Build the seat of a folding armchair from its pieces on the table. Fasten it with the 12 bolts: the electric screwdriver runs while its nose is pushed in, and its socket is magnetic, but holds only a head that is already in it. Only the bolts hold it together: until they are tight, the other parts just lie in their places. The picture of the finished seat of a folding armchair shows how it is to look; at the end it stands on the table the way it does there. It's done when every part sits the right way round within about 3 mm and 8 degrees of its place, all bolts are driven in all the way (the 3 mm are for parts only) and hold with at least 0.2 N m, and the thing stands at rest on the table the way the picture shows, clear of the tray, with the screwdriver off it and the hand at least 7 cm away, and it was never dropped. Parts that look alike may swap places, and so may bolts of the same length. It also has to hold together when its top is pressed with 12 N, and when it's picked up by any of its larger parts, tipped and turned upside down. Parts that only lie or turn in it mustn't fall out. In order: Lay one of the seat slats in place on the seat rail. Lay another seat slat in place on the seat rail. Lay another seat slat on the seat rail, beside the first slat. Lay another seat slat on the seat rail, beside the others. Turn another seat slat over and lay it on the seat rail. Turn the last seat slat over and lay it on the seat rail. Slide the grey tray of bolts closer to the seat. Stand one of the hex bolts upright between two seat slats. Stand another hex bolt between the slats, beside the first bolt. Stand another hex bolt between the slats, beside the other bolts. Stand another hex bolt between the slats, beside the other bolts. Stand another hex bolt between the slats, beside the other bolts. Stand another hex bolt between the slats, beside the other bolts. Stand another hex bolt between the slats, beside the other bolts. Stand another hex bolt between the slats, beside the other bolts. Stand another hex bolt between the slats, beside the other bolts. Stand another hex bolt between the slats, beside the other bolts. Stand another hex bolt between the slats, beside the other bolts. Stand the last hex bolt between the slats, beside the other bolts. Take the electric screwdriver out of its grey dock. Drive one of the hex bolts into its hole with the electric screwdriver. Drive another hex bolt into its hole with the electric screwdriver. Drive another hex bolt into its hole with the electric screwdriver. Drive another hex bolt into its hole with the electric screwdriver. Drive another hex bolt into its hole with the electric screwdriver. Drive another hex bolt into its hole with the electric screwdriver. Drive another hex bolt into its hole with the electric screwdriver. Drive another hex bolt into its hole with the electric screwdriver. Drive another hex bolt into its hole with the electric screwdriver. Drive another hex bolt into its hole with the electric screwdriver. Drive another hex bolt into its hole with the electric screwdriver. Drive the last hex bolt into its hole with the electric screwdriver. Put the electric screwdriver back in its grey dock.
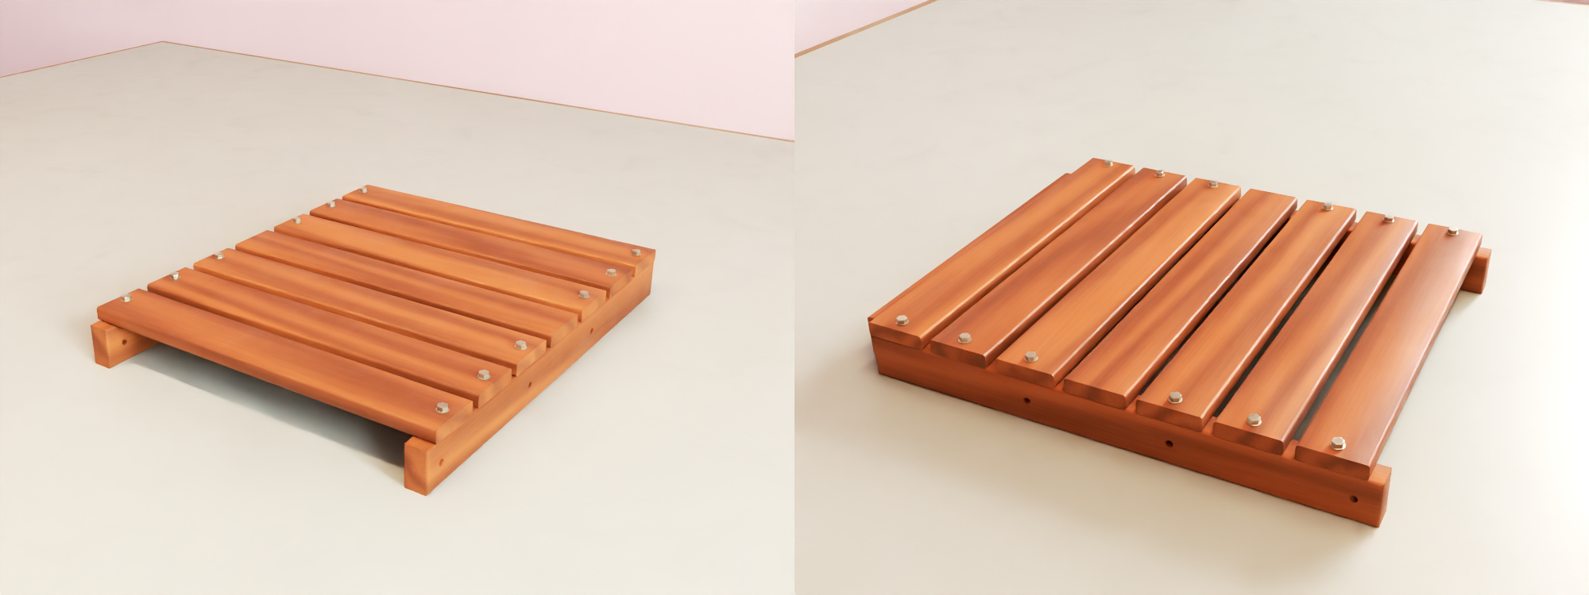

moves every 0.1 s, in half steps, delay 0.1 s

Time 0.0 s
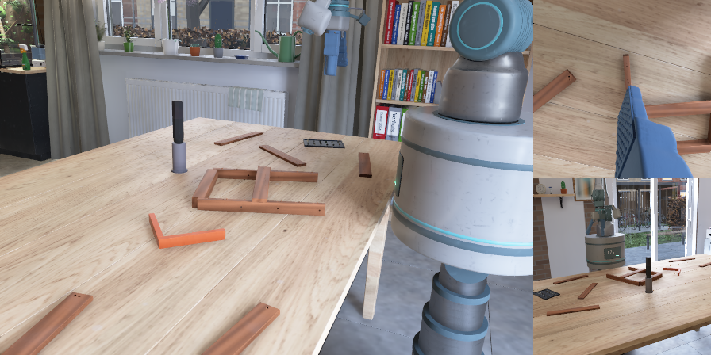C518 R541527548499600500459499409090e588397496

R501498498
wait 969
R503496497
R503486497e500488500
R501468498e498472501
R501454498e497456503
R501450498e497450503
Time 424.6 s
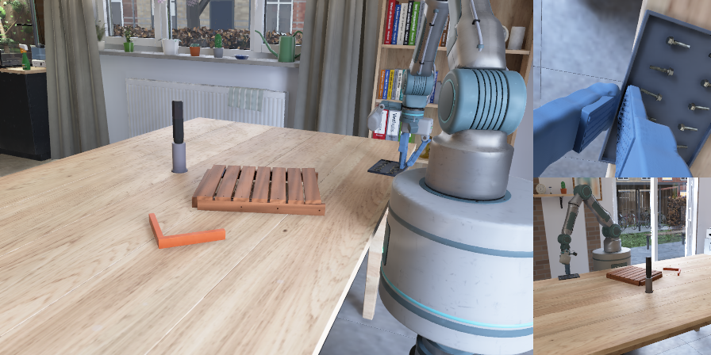C518 R608596577499600501413499549004e605451526

R500480500
R500486500
hold
R501496498
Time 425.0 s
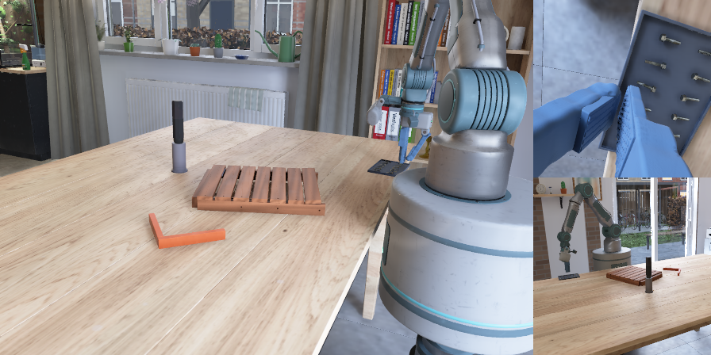C518 R607593578499600501413499549004e605449524

hold
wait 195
R499498498501504502500
R495498496502512507505
R490498497505520512500
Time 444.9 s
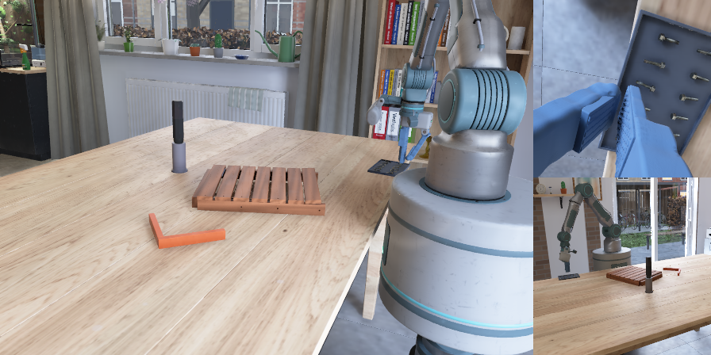C518 R607593578498600501414498551004e605449524

R487498496508528517500
R481500495508540525500
R478500496507550533500
R476500498506554537500
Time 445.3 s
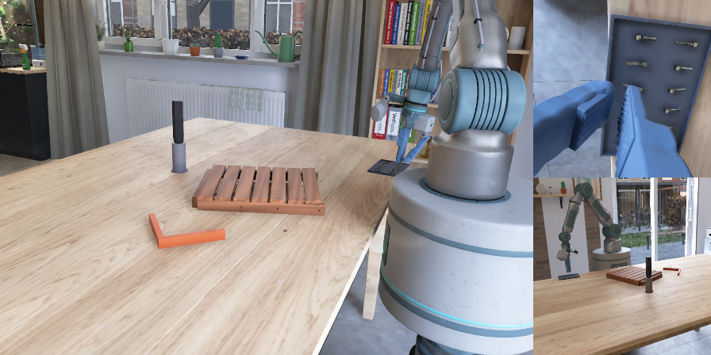C518 R604593577484598508431483571008e609448523

R476498498504554538500
R476498498502552540500
R476498498499550541500
R474500497497550543500
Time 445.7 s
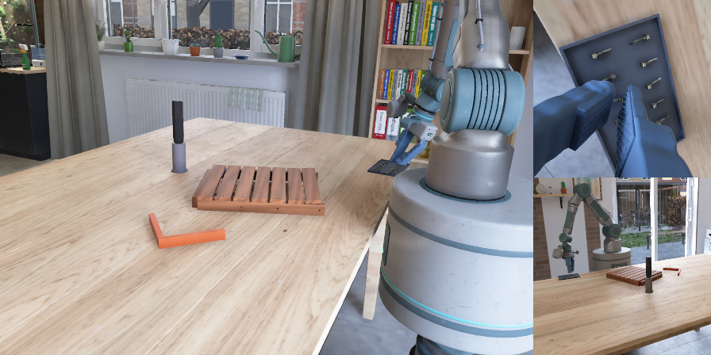C518 R599594577463591521471468590008e615450524

R474500497494548546500
R474498497491546549500
R474496497486546550500
R476496498484542552500
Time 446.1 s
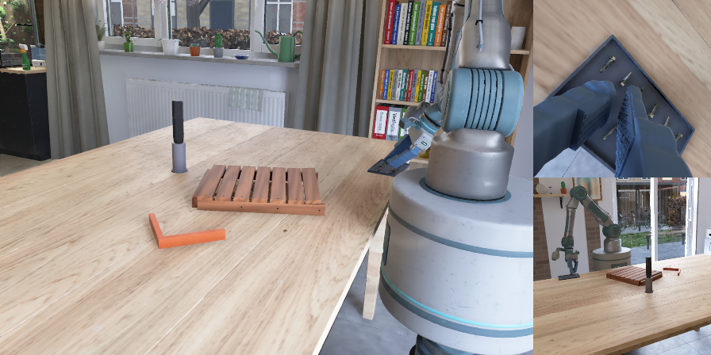C518 R593594577444576533516472594008e622455528

R476496496484536550500
R481496495486528542500
R485494496489522532500
R490496497494514523500
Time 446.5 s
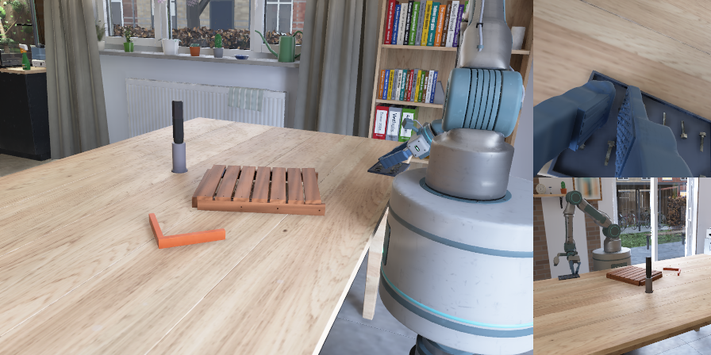C518 R588594576431560541546493588008e628463534

R495496496496508515500
R497498497498504508500
hold
hold
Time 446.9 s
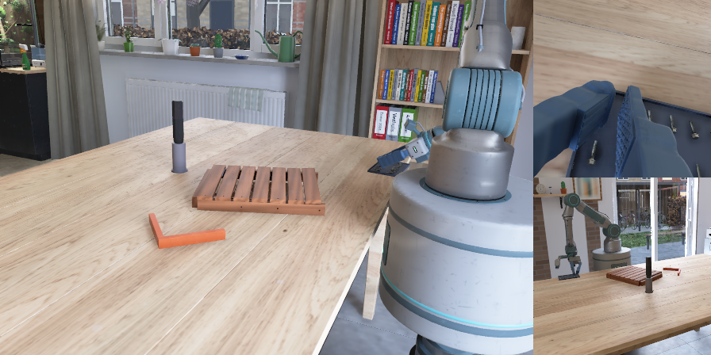C518 R587594576428554544552500585008e629465535

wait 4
R501496498
hold
R501500498
R501504498
R501508498
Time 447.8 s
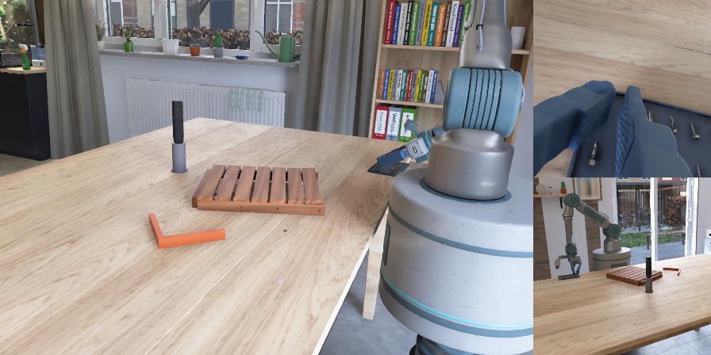C518 R587594576428554544552500585008e629466536

R502508499
R502506501
R503502503
R503500505
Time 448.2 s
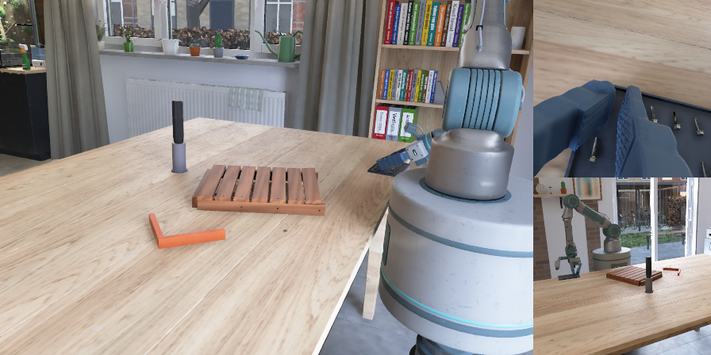C518 R587596577428554544552500585008e630467537

R503498503
R504496501
hold
R501492498
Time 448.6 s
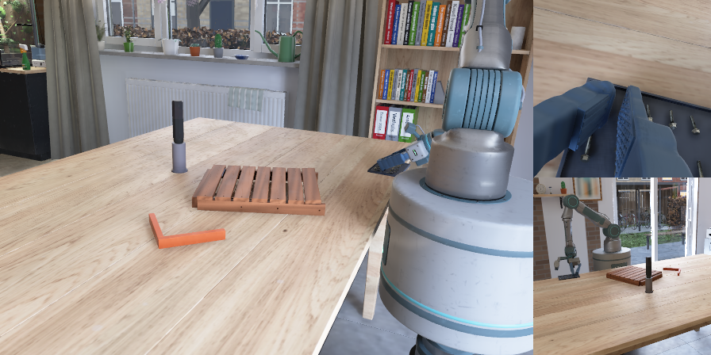C518 R588596578428554544552500585008e630467537

R499486498501498502504
R497484503506490514500
R497488512513478528500
R498492516517472536500
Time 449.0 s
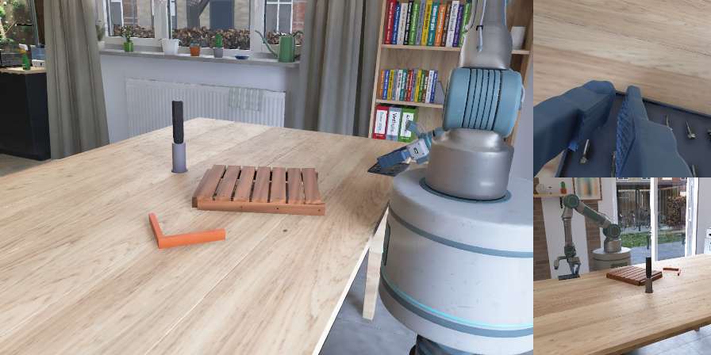C518 R588594578422547542547500588008e634472539

R500494516519474536500
R500494508513484527500
hold
hold
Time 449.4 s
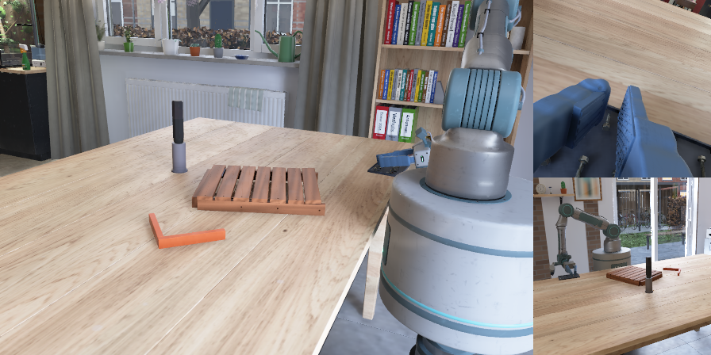C518 R587593582409525532533499594012e639484544

hold
hold
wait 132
R500498500
R503498505499498504500
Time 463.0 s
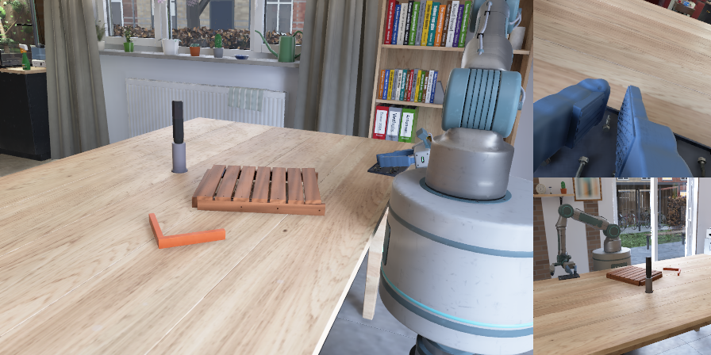C518 R587593582409525533533499594012e639484544

R506498508498496508500
R508498510496496507500
R508498510496496507500
R507498512498498508500
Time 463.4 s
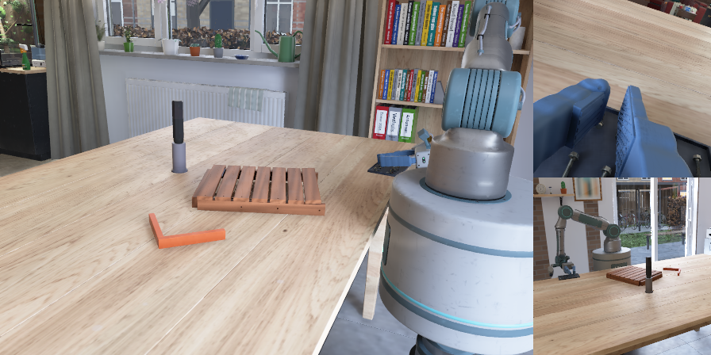C518 R588593584407522530531503595012e640487545

R506498510498498508500
hold
hold
R501498498
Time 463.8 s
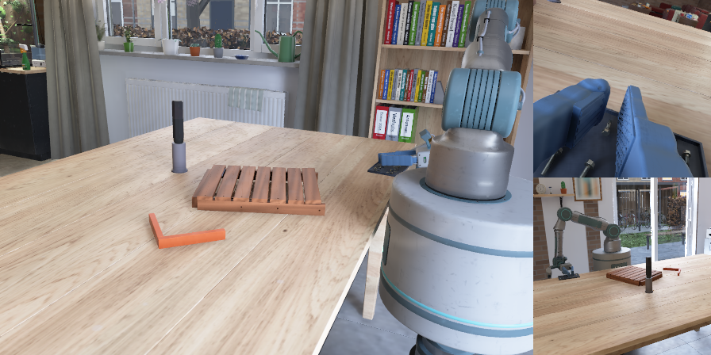C518 R589593586406518528529505595012e641490546

hold
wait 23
R499498498500502500497
R496500499
R494502498500502500500
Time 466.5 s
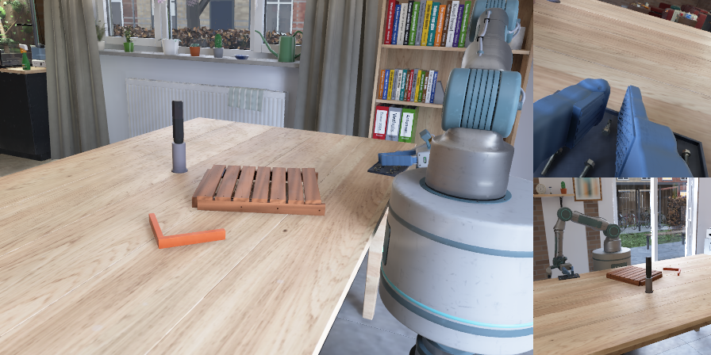C518 R589593586406518529530505595008e641490546

R495504496
R497504497
R499504498
R501504498
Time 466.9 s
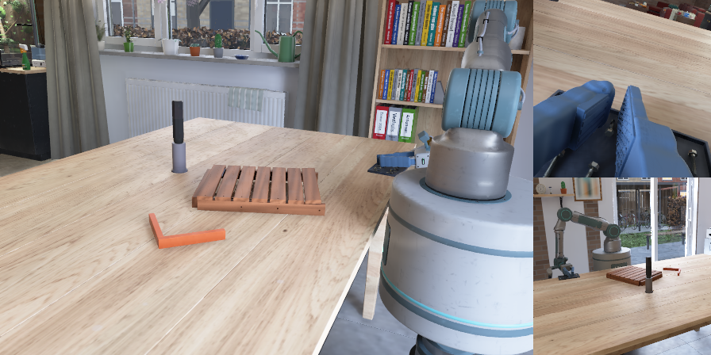C518 R588594586406518530531506595008e640491547

R502504499
R502506499
R501506498
R501498498
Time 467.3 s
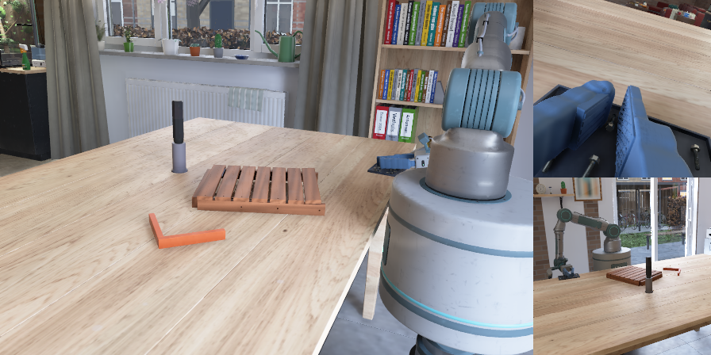C518 R588596586406517530531505595008e641492547

hold
hold
hold
hold
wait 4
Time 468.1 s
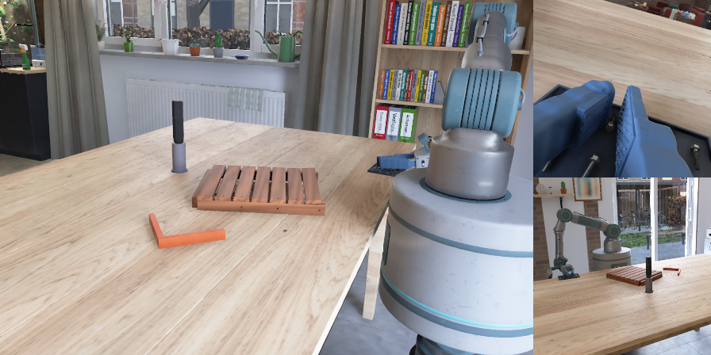C518 R588596586406518530531505595008e641492547

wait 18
R501496496
R501498496
R501502498
R500504500
R501498498
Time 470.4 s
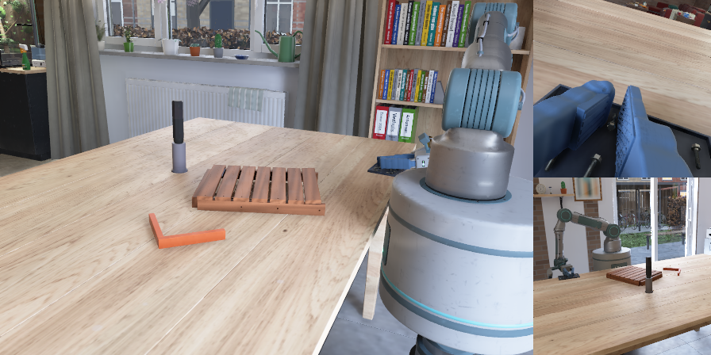C518 R589596585406517530531505595008e641492547

hold
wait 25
R500498500500500500503
R500500500500500500503
R500502500500500500503
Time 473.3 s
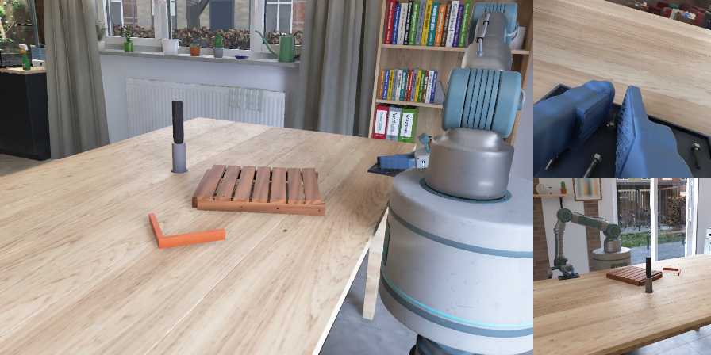C518 R589595586406518530531506595008e641492547

R501502498500500500503
R501502498500500500495
hold
hold
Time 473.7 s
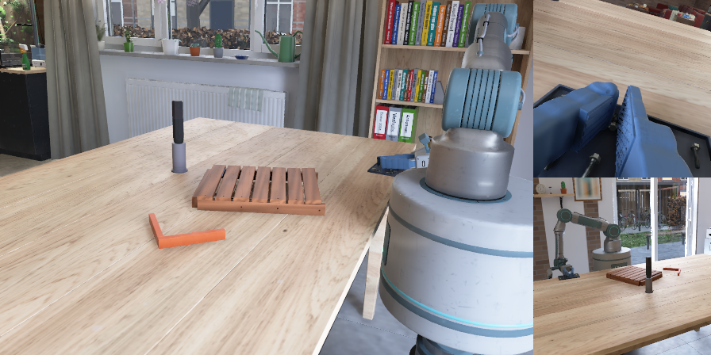C518 R589596586406517529531506595005e641492547

hold
hold
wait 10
R500500500
R500496500
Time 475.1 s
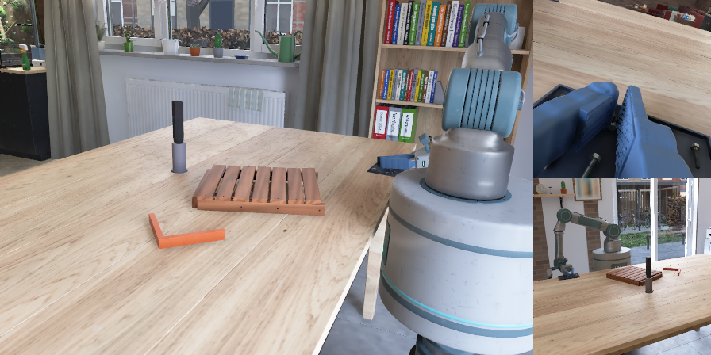C518 R589595586406517529531506595006e641492547

R500494500
R501490498
R499486496
R499486496
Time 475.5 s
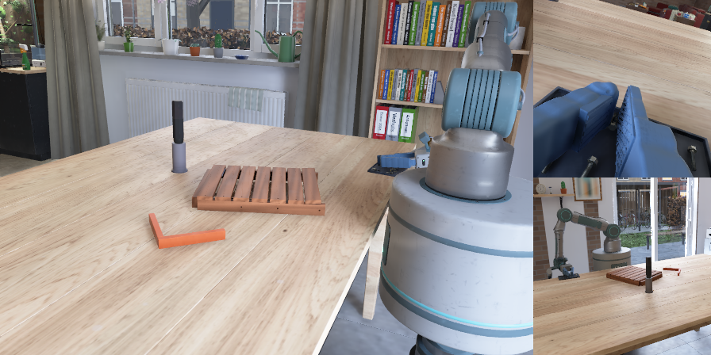C518 R589594586406518530531506595006e641490547

R499490498
hold
hold
hold
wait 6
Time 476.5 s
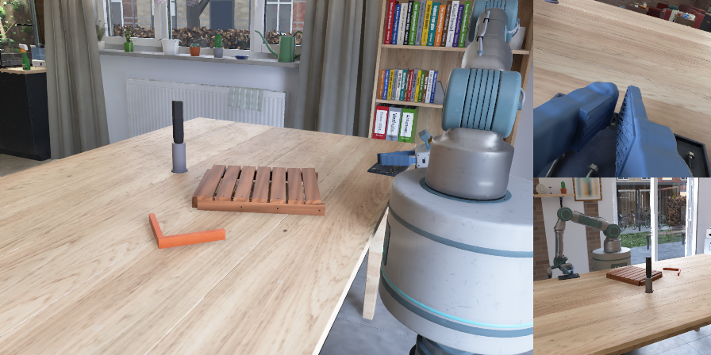C518 R589593586406518529531506595006e640490546

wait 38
R501492498
R501482498
R499468498
R499458498501498498500
R490452491502490494500
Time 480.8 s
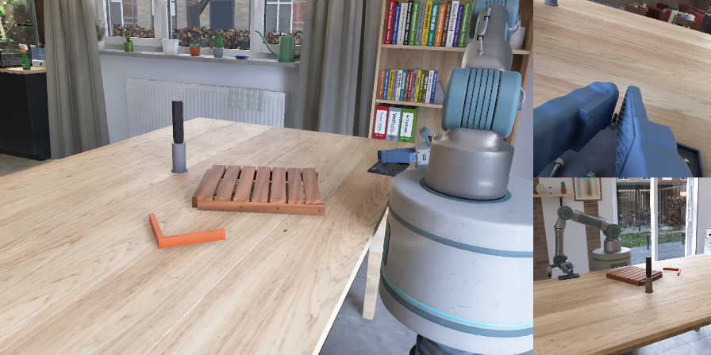C518 R588589586406518529531506595006e639484544

R476450481502482492500
R461460469505472489500
R450474457506462485500
R438488448507452481500
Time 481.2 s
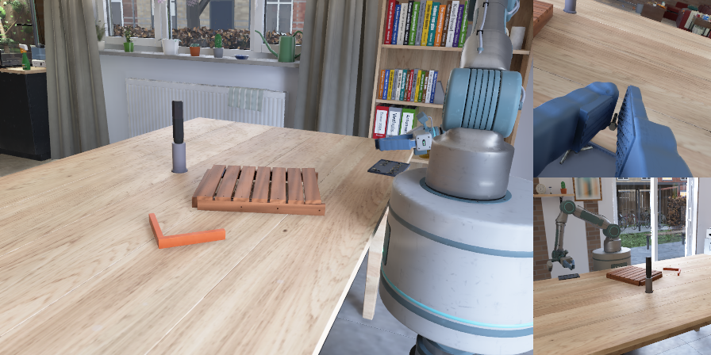C518 R582580581404524515515501599006e631474541

R427496441510442480500
R422502435509434482500
R425502434507432483500
R429500435506436485500
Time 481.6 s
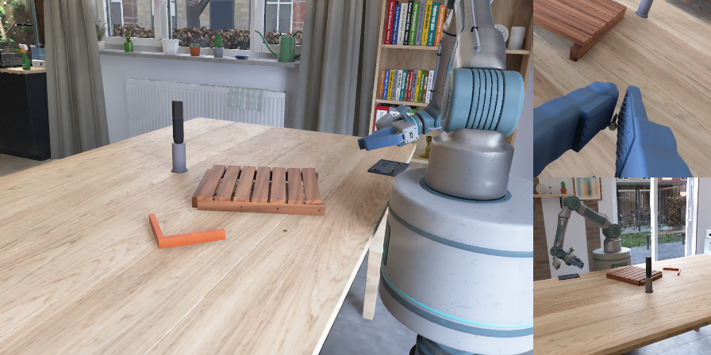C518 R566579568411538474471496596006e614470543

R432498440505438489500
R431498442504436493500
R428500439502434494500
R426500436499432496500
